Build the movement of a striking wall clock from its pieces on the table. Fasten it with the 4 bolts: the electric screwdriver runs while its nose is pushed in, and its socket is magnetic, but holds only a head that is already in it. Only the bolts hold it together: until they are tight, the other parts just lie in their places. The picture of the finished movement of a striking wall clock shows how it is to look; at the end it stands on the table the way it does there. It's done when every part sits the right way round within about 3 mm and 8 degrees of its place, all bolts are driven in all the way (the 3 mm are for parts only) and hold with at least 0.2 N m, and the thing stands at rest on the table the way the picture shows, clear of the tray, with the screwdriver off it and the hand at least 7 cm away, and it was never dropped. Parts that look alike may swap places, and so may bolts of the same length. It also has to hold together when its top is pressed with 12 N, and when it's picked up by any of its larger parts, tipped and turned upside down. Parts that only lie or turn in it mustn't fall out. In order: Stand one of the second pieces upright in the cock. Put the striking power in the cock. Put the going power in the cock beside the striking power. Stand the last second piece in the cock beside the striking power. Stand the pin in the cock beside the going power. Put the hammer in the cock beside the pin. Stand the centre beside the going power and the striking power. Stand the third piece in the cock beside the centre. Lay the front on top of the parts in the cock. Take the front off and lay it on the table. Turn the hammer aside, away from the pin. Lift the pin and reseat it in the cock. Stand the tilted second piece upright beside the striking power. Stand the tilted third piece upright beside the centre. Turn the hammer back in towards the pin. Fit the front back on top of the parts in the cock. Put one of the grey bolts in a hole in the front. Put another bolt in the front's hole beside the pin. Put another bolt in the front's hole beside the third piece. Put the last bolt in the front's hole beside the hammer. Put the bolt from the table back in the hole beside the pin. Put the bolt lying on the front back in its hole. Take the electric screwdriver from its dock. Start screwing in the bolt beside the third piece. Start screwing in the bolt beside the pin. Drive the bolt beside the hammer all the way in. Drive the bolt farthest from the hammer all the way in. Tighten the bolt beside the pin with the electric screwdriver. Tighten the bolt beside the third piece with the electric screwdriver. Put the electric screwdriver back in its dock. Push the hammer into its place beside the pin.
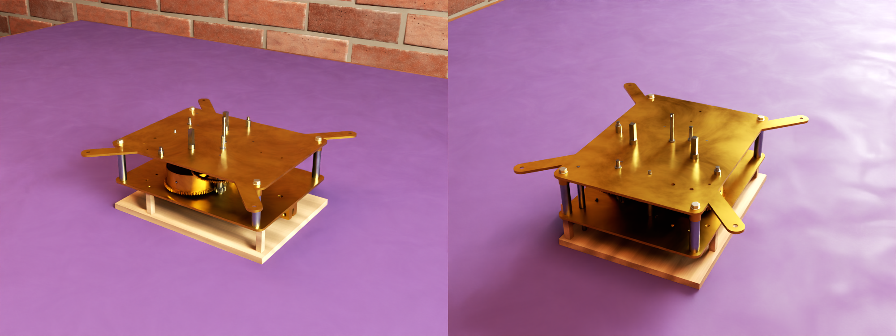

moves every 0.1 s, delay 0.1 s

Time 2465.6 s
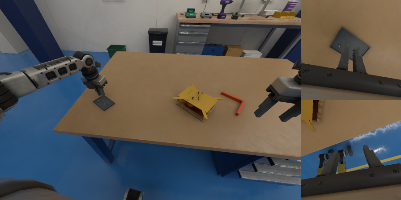C545 R596573302500600500597500476060e627530238 L429609368502600508596500473011e399547297 E514545

hold
hold
hold
hold
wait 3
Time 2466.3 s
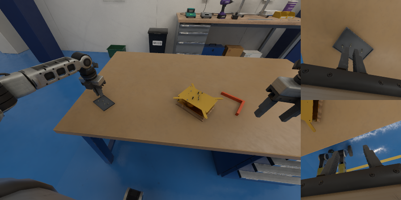C545 R596573302500600500597500476060e627530238 L428609368502600508597500475011e399547297 E514545

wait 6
L500502500
L499510498500502500500
L498519497500504500500
L498523497500505500500
L500522497500505500500
